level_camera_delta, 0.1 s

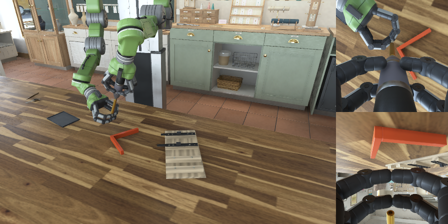R -249 502 909, 63 51 -59, 69 0 73, 0, tips 18 -7 129, 18 6 128, -18 7 129, -18 -7 129. L -199 345 854, -32 89 32, 94 34 -1, 14, tips 19 16 129, 18 -14 130, -18 -9 129, -18 11 129. Base. Camera 589, -1 46 89, 100 1 0

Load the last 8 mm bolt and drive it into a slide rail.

R500500500t500501499i500499499m500497498r500503498 L494496503497498494486t499495497i500511493m500503498r500494497 B500500500
